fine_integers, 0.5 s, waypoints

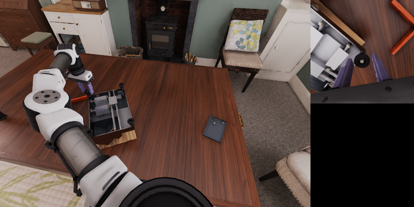R 738 481 156, 0 -1 -100, 10 99 -1, 40. Base. Head 11 48. Camera 247 15 686, 66 13 -74, 19 -98 0
73818,48102,15649,-1614,-31369,85,4018,0,0,0,1889,8388

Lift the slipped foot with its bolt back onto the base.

73827,48079,15658,-1614,-31371,81,2150,-1,-6,0,1881,8388
